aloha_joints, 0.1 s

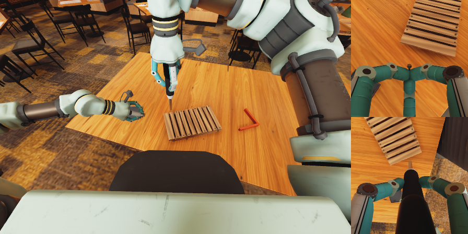R joints 106 8 -78 92 -119 129 80, 430 34 350, -1 -1 -100, -79 62 0, 22, tips 0 -17 146, 20 13 146, -14 8 147. L joints 79 67 -98 125 -113 37 -69, 455 177 139, 35 -62 -70, -56 -74 38, 0, tips 0 8 132, 7 -4 132, -7 -4 132. Torso joints 345. Base. Camera 99 5 610, 59 1 -81, 2 -100 0
[1.375, 1.167, -1.707, 2.181, -1.975, 0.651, -1.199, 0.00, 0.000, 0.008, 0.132, 0.007, -0.004, 0.132, -0.007, -0.004, 0.132, 1.856, 0.133, -1.363, 1.609, -2.080, 2.259, 1.393, 0.16, 0.000, -0.017, 0.146, 0.020, 0.013, 0.146, -0.014, 0.008, 0.147, 0.345, 0.000, 0.000, 0.000]

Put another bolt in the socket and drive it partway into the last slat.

[1.203, 1.209, -1.576, 2.120, -1.476, 0.389, -1.672, 0.00, 0.000, 0.004, 0.130, 0.003, -0.001, 0.129, -0.003, -0.001, 0.129, 1.893, 0.032, -1.370, 1.403, -2.106, 2.291, 1.353, 0.05, 0.001, 0.001, 0.136, -0.008, -0.003, 0.127, 0.011, -0.002, 0.132, 0.342, 0.000, 0.000, 0.000]
